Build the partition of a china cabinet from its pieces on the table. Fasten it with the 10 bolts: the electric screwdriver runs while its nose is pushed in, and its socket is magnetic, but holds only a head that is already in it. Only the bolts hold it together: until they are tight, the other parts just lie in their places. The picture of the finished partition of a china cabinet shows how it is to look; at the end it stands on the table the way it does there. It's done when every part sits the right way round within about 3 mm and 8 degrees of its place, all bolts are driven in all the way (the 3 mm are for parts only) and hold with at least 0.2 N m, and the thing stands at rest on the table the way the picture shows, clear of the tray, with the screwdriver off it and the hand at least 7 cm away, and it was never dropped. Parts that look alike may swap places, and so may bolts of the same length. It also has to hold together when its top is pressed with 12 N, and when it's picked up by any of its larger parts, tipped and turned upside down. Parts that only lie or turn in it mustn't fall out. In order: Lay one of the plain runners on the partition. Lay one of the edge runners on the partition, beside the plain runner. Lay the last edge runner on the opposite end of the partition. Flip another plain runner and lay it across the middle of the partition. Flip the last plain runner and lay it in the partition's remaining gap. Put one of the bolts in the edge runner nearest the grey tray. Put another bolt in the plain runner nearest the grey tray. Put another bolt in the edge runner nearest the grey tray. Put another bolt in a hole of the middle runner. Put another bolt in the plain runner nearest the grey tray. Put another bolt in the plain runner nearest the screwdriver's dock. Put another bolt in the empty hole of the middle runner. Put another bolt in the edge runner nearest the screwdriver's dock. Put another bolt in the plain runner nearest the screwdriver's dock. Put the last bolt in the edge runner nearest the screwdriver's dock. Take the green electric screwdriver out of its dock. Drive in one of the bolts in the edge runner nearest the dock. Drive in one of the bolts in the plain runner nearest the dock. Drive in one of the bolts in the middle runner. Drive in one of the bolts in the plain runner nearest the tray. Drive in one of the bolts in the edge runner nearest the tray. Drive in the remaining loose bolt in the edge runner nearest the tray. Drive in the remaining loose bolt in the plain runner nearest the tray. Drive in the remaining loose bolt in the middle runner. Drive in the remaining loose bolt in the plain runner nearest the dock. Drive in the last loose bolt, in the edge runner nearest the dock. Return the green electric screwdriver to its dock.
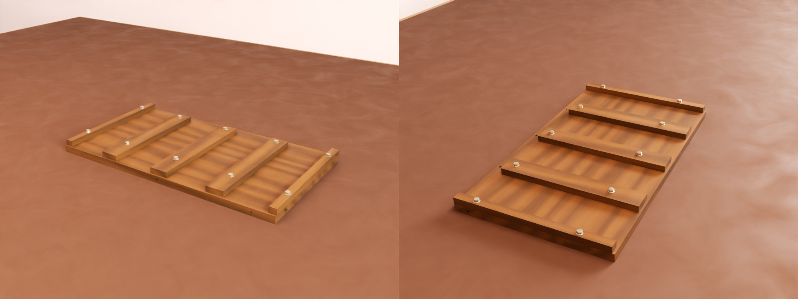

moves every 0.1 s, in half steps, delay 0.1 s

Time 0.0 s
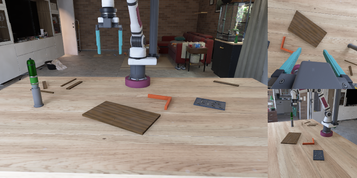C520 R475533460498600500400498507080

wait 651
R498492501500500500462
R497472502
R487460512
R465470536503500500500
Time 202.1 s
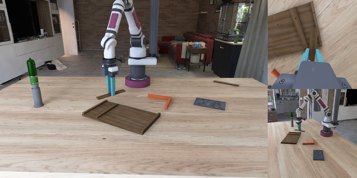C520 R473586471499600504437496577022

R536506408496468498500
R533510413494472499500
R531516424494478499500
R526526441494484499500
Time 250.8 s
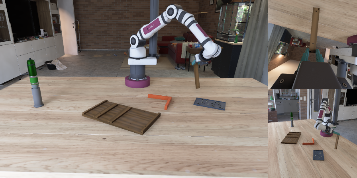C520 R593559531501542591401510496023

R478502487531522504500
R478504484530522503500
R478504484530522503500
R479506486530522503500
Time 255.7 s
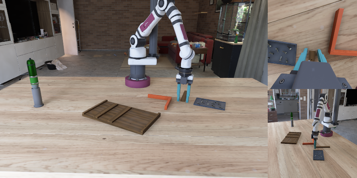C520 R566600483499600501409499541035

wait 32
R500500500500500500506
R503498508
R507494520
R511490532
R517488540
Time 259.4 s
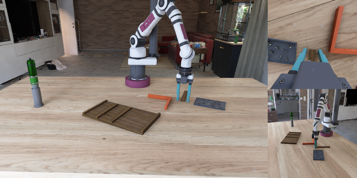C520 R566600485499600501409499541041

R520488543
R518488544
R518492541
R516500535
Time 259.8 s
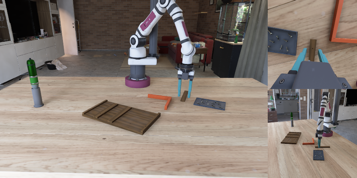C520 R570597494499600500409499541041

R513506528
R508512524
R505514516
R503514508
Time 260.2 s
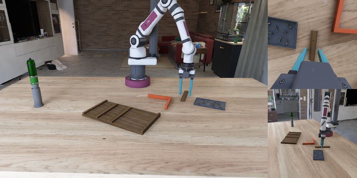C520 R573598501499600500409499541041

R502510503
hold
hold
R500500500500498500460
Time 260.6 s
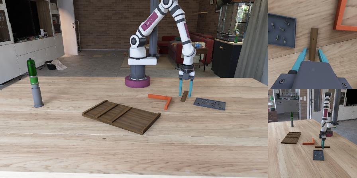C520 R573600502499600501409499541041

hold
hold
hold
hold
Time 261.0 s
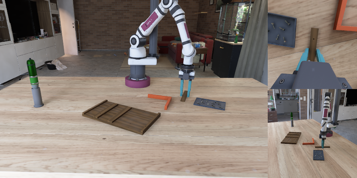C520 R573600502499600501409499540023

hold
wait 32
R500496500
R499480498
R498460497
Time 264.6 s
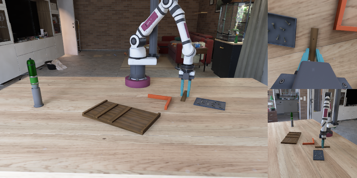C520 R573600502499600501409499540022

R483446480501502502500
R463440460502504503500
R444452442504504505500
R431468432504504505500
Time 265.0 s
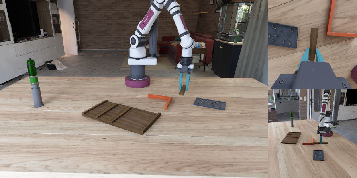C520 R568588496499600502409498542022

R426482425504506505500
R424488422502506503500
R423494423502504503500
R421498424502504503500
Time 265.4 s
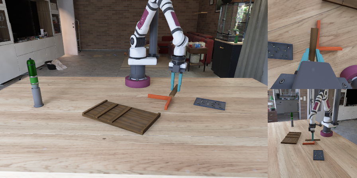C520 R553584480498600506411495545022

R420500423501504502500
R421502421501504502500
R423506423498504501500
R421508424496504501500
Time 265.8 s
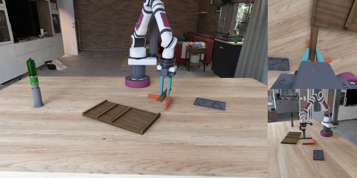C520 R536584464498600508412494548022

R423510423496504501500
R423510420496506501500
R424512425493504500500
R424514432493504500500
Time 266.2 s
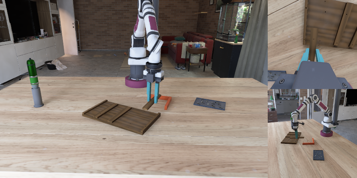C520 R522586449499600507414495551022

R429516438493504500500
R436522445493502500500
R453530460493502500500
R468536474494502502500
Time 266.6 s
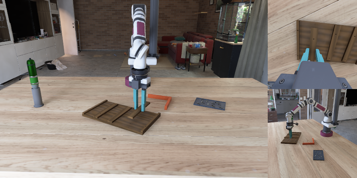C520 R506590435500600503415498553022

R482534486
R492530496
R497518500
R500506500
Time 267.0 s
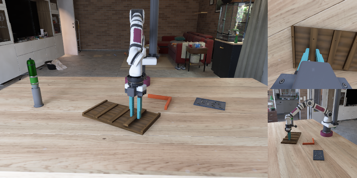C520 R502597433499600501415499553022

hold
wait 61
R500502500
R500506500498500501500
R500508500
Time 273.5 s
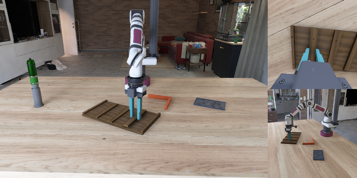C520 R502597433499600501415499553022

R501508502
R500508500
hold
hold
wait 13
